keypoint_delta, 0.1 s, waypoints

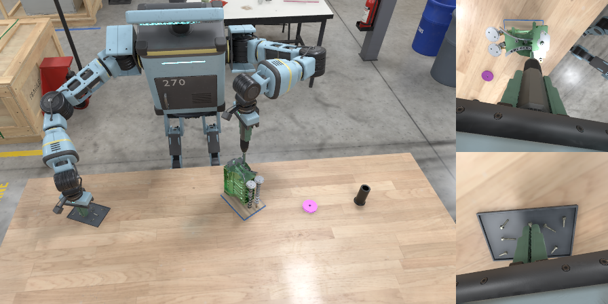R -593 1169 783, 0 100 -1, -99 0 17, 2. L 58 849 905, 1 100 0, -43 0 91, 31. Base. Camera 1191, 0 72 69, 100 0 0

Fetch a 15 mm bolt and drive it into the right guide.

R511480502496500502505500500 L502505499509500474483501529 B500500500
